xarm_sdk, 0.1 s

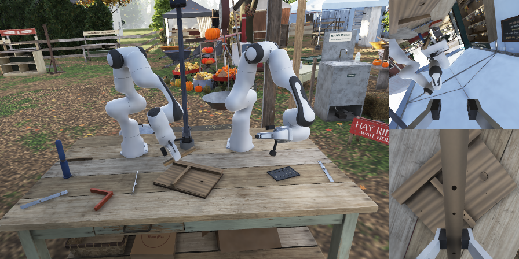R 422 -49 145, -9 29 -95, 94 35 2, 18. L 421 394 240, 28 -95 10, 87 30 39, 37. Camera 1645 69 798, -93 -1 -38, 1 100 -5
right.set_servo_cartesian([422.2, -48.7, 145.1, 178.8, -17.4, 110.9])
right.set_gripper_position(190)
left.set_servo_cartesian([420.9, 394.4, 239.6, 74.8, 66.4, 2.6])
left.set_gripper_position(394)

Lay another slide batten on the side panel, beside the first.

right.set_servo_cartesian([416.7, -63.6, 128.1, 176.7, -10.7, 125.4])
right.set_gripper_position(0)
left.set_servo_cartesian([420.8, 394.4, 239.6, 74.7, 66.5, 2.5])
